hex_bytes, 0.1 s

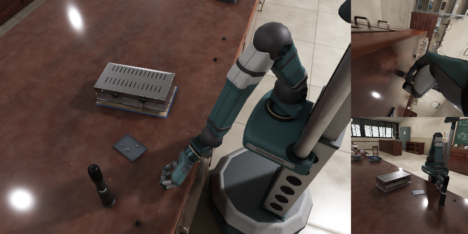R -64 921 474, -80 58 16, -18 2 -98, 0, tips 18 36 106, 19 54 108, 6 43 70. Base. Camera 944, -1 78 63, 100 1 0

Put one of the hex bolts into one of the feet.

7FE80F804800800800FFF800800800800800800800800800800800800
